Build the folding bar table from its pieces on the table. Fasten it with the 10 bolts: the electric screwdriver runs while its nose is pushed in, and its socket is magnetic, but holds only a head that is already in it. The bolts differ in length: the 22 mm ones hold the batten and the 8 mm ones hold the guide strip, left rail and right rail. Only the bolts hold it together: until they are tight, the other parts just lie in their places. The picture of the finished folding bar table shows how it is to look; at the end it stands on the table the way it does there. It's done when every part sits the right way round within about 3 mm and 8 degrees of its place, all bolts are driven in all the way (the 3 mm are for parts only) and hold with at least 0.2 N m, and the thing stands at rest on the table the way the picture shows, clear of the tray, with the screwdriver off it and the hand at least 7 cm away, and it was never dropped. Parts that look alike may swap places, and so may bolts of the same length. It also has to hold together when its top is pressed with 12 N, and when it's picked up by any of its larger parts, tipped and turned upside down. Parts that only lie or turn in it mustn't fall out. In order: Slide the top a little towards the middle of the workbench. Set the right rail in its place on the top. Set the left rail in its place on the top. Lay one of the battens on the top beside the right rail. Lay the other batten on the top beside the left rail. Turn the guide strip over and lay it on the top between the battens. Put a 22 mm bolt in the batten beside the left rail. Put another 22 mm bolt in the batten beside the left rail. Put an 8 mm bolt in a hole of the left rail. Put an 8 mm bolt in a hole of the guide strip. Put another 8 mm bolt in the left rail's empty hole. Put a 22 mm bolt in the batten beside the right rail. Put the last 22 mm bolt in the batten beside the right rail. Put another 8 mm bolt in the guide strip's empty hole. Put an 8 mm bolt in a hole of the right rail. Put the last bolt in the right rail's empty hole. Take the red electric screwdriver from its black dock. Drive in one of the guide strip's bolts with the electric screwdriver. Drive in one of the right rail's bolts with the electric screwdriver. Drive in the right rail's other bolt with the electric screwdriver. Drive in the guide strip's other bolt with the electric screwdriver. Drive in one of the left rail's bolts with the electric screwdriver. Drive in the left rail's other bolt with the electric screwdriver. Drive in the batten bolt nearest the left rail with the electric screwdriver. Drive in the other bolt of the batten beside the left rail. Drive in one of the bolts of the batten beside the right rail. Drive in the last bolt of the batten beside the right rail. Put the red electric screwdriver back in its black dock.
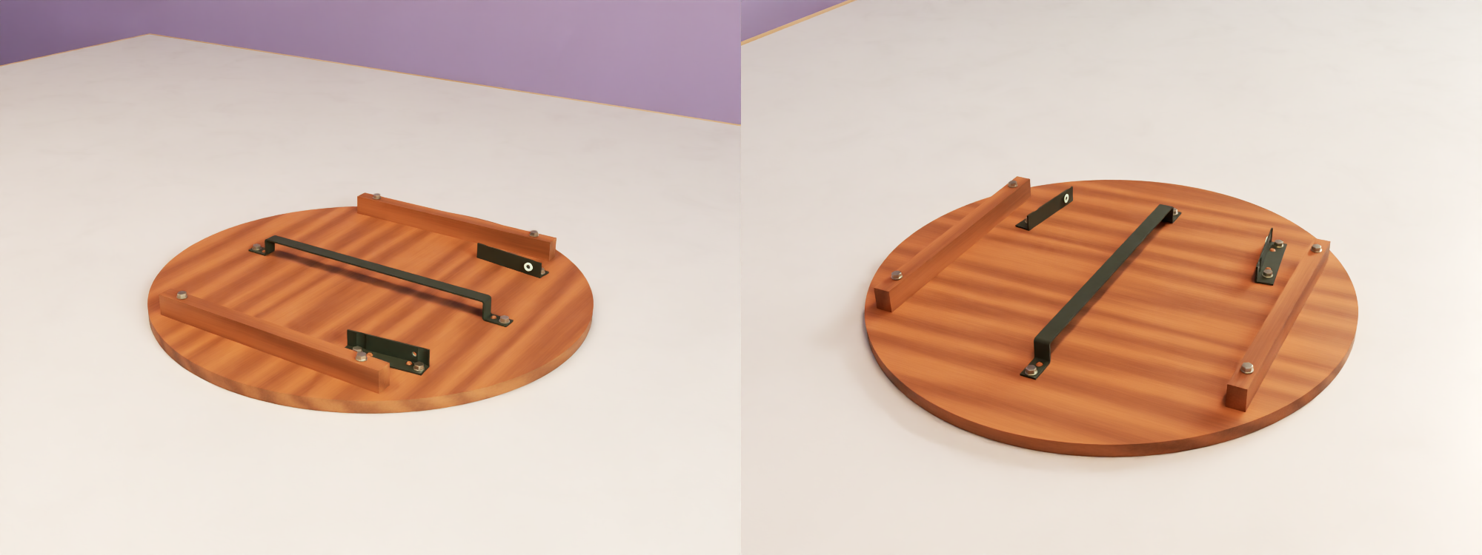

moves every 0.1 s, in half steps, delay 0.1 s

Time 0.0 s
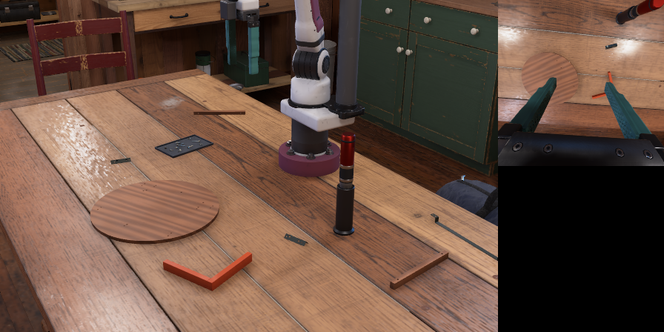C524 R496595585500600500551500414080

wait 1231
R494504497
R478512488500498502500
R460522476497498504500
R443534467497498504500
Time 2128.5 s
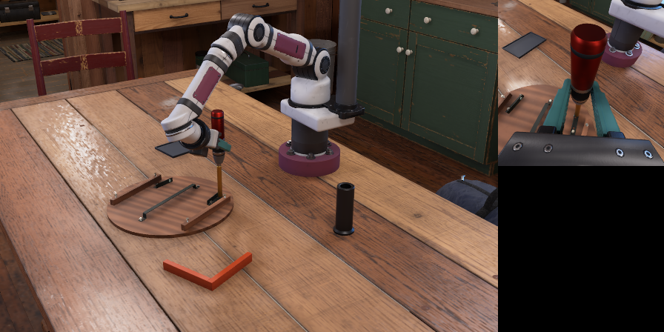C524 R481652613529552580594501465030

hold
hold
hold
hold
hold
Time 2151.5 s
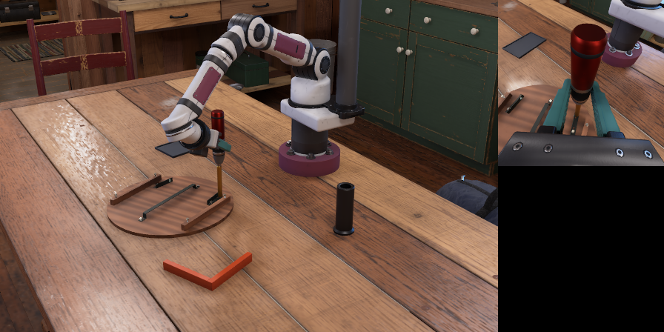C524 R481652613529552580594501465030

hold
R500504502
R500498500
R500496500
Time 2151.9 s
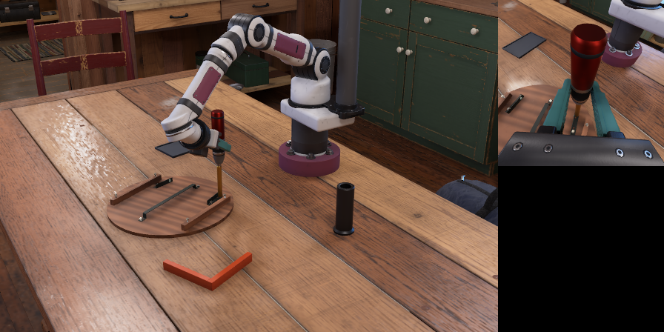C524 R481652613529552580594501465030

R500496500
hold
hold
R500502500
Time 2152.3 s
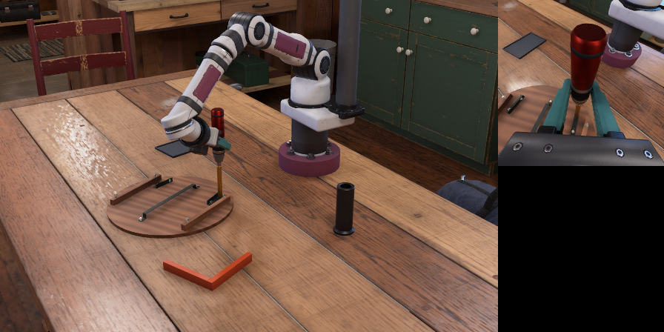C524 R481651613529552580594501465030

R500506498
R500508500
R500508500
hold
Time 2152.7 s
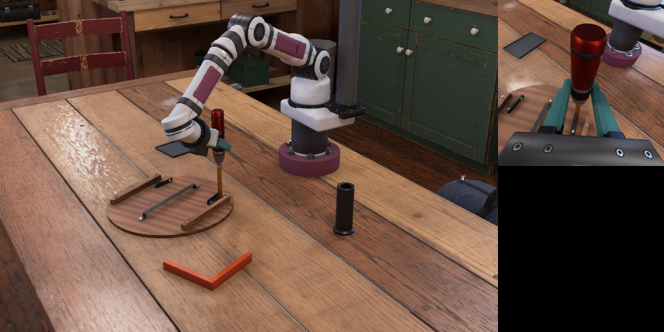C524 R481652613529552580594501466030

hold
R500504500
hold
hold
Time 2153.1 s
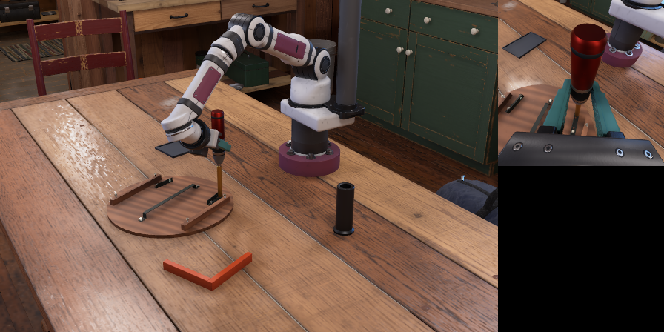C524 R481652613529552580594501465030

hold
hold
hold
hold
hold
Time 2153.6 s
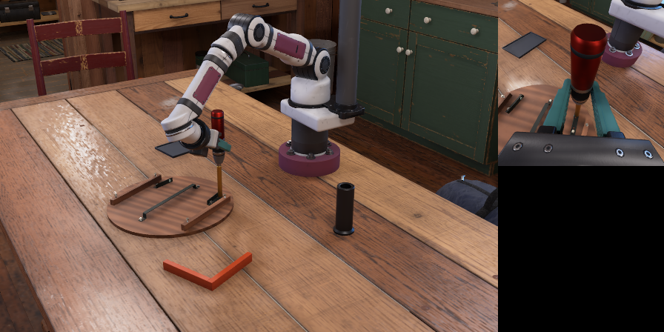C524 R481652613529552580594501465030

hold
hold
hold
hold
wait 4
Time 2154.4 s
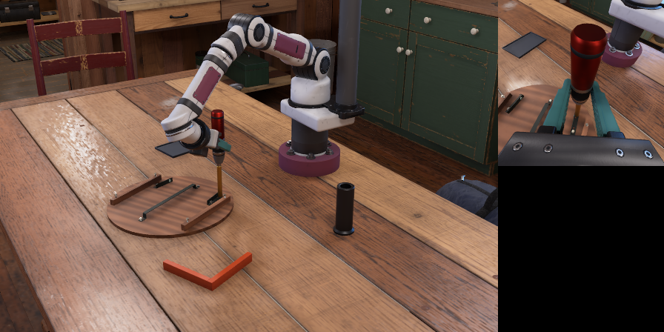C524 R481652613529552580594501465030

hold
hold
hold
hold
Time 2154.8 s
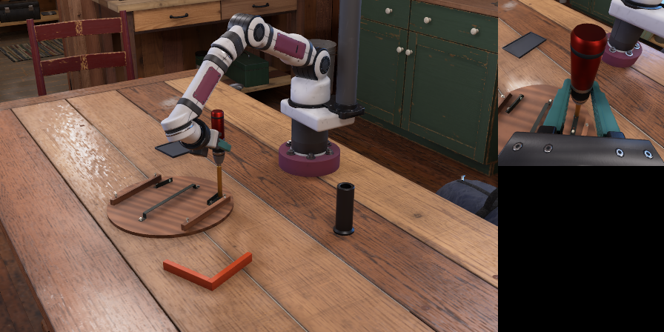C524 R481652613529552580594501465030

hold
hold
hold
hold
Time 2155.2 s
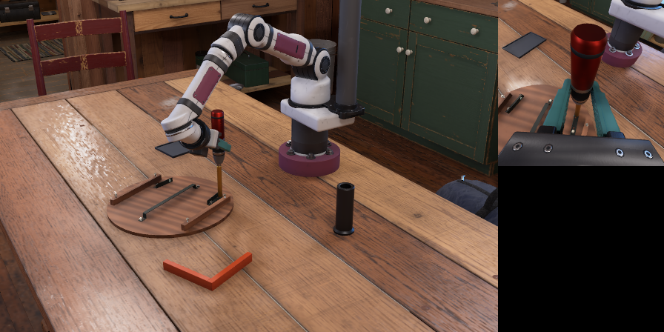C524 R481652613529552580594501465030

hold
hold
hold
hold
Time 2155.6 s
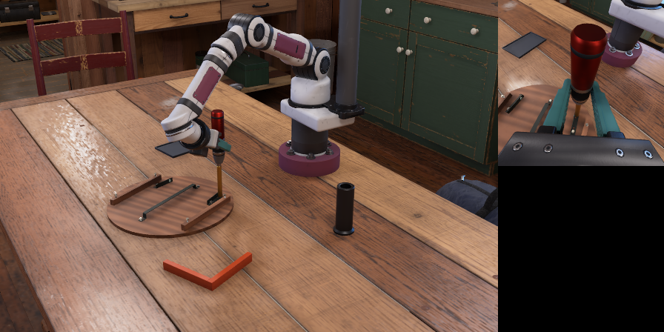C524 R481652613529552580594501465030

hold
hold
hold
hold
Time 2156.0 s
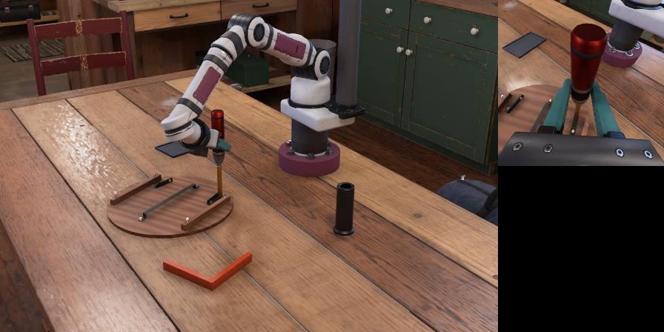C524 R481652613529552580594501465030

hold
hold
hold
hold
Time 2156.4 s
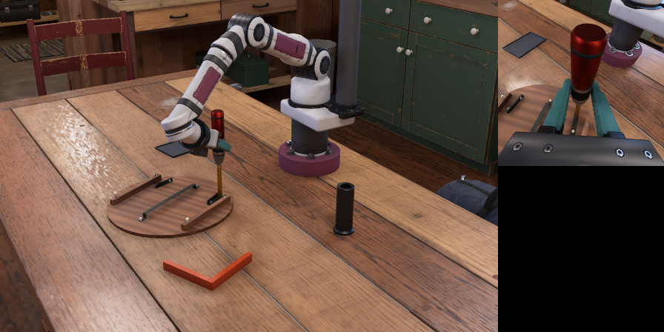C524 R481652613529552580594501465030

hold
hold
hold
hold
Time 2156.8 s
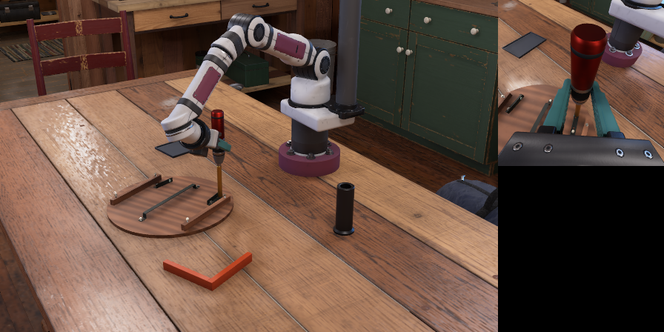C524 R481652613529552580594501465030

hold
hold
hold
hold
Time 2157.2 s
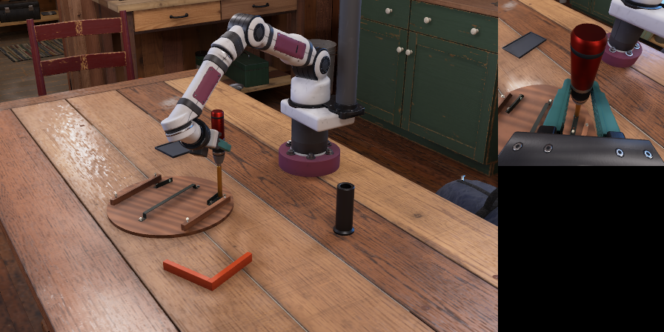C524 R481652613529552580594501465030

hold
hold
hold
hold
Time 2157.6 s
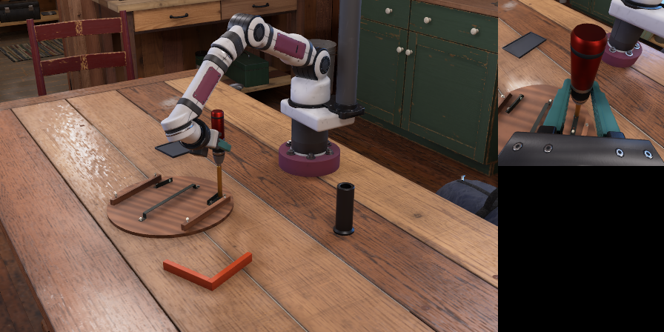C524 R481652613529552580594501465030

hold
hold
hold
hold
hold
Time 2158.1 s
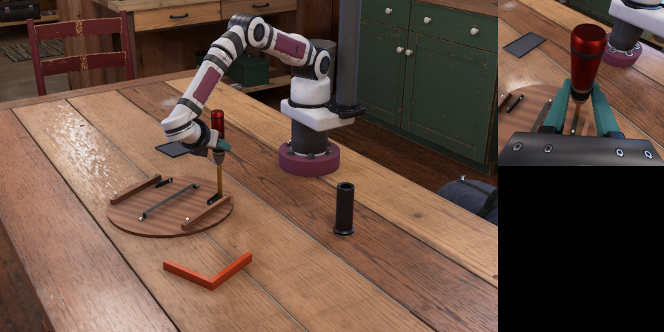C524 R481652613529552580594501465030

hold
hold
hold
hold
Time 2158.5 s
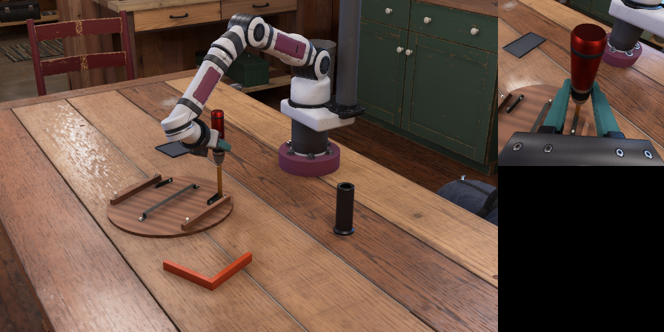C524 R481652613529552580594501465030

hold
hold
hold
hold
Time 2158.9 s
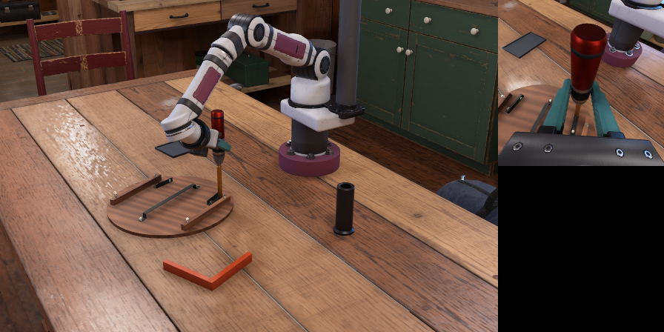C524 R481652613529552580594501465030

hold
hold
hold
hold
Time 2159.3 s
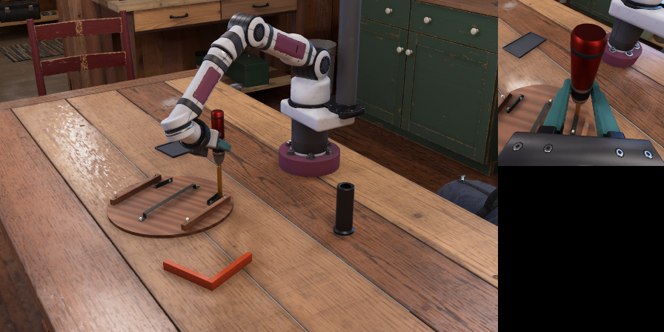C524 R481652613529552580594501465030

hold
hold
hold
hold
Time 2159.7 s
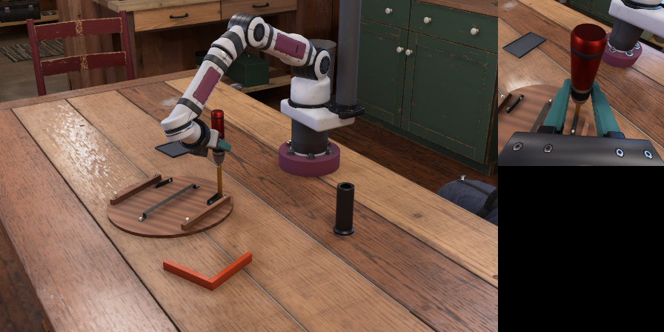C524 R481652613529552580594501465030

hold
hold
hold
hold
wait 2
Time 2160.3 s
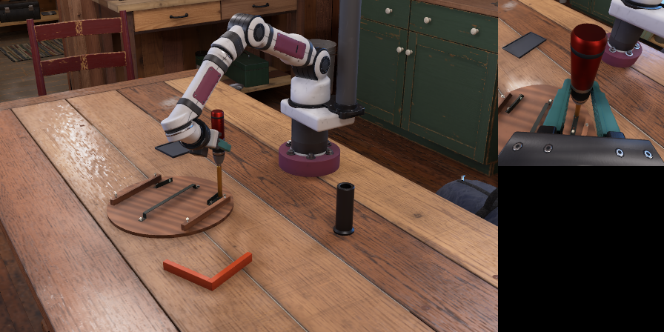C524 R481652613529552580594501465030

hold
R500498498500500500500
R503494496502500502500
R509496496503500507500
